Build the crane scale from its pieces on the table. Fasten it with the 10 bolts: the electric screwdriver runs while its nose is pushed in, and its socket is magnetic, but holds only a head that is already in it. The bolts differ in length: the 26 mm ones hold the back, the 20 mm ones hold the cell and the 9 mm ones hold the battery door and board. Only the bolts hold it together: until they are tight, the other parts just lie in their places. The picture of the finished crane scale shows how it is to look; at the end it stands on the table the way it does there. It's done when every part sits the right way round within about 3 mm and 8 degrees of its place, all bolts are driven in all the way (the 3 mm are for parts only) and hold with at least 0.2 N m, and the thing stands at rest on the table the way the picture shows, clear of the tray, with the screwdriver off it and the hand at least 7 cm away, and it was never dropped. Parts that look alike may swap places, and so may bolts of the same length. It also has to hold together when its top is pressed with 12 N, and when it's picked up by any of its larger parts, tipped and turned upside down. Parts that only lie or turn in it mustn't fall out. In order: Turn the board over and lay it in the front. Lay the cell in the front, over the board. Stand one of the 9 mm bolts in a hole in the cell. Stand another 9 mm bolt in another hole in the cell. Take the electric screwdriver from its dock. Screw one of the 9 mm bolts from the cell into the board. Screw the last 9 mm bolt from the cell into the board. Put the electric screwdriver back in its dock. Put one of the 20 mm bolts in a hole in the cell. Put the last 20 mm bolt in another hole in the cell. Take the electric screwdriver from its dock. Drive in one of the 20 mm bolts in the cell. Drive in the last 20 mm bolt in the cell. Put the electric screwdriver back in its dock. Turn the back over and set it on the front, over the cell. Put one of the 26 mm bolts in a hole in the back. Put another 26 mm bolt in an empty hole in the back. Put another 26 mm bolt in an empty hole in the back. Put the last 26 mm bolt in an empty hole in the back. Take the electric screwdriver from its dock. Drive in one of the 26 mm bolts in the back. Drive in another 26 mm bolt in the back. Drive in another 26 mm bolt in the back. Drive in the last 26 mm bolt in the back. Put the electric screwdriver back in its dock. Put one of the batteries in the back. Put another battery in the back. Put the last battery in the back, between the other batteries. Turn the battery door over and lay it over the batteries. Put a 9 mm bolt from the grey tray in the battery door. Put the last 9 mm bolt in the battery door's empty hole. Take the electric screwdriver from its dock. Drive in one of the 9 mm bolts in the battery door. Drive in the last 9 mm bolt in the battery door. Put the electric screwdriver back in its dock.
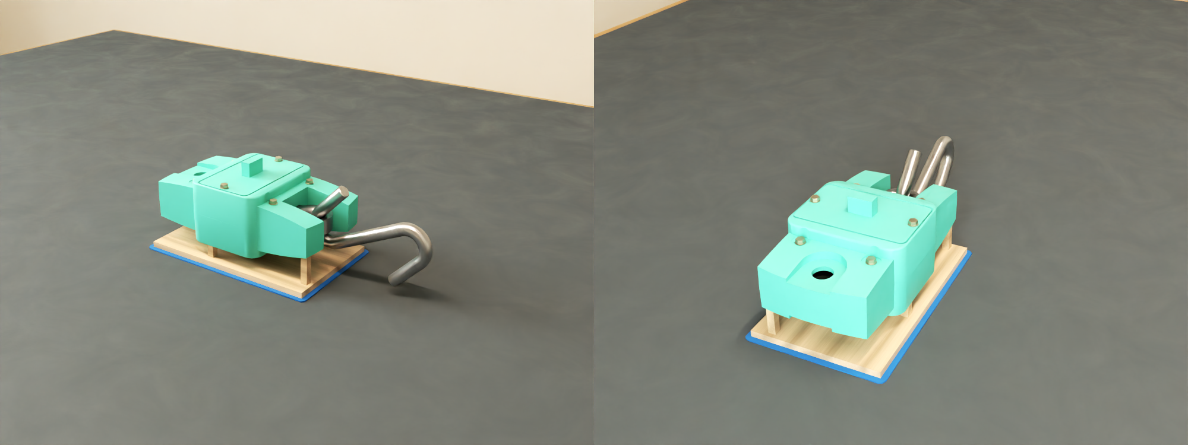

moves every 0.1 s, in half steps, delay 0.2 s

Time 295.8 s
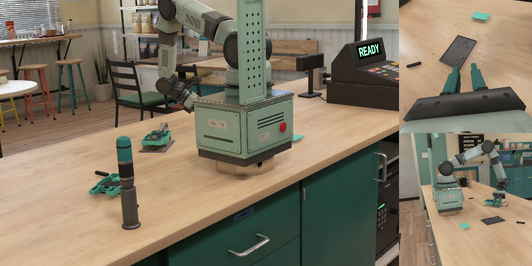C515 R516618753579561494493499400027e482507723

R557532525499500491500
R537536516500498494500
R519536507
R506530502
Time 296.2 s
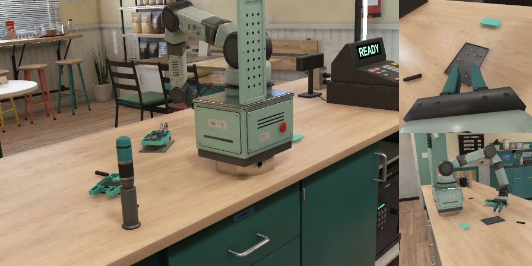C515 R530625759584554494493499400027e484518729

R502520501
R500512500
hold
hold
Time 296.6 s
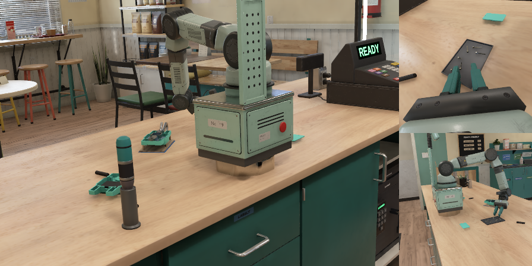C515 R531631760585553495494500400027e484524731

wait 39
R500494500
R500484500502502501500
R501478503504504506500
R501478503509508516500
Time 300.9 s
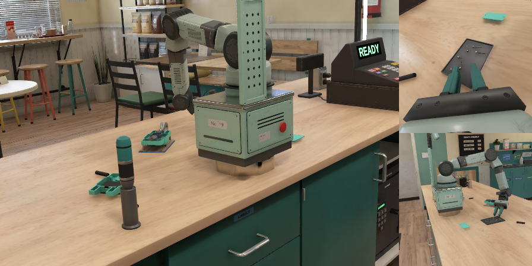C515 R531631760585553495494500400027e484524731

R502478505513512524500e537440505
R504476508514514526500
R505476510515514529500
R503478510515516529500
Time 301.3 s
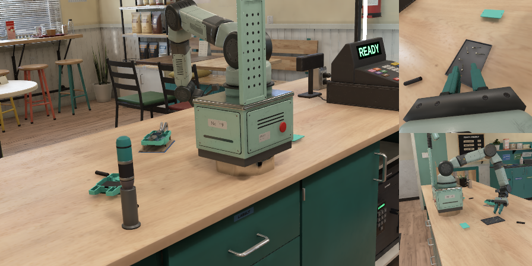C515 R531627760580560494489504401027e488515731

R501478509513518528500
R501478509512518530500
R503476510512518530500
R501478509511520529500
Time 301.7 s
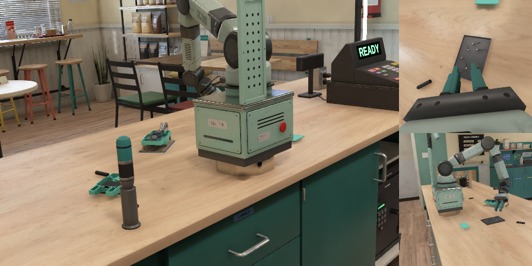C515 R532622762565576493477511403027e498502731

R503476510508522531500
R502476507506520530500
R501476509507520528500
R501478509508520526500
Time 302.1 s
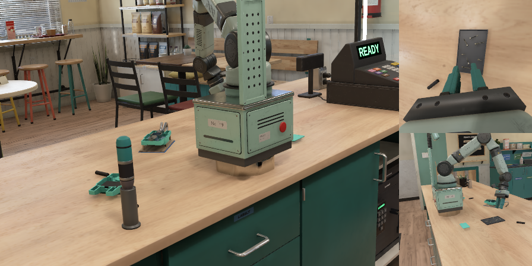C515 R532616764543590492458512410027e512491731

R500482506504518523500
R500484506503514520500
R500488506502512518500
R499492502501510515500
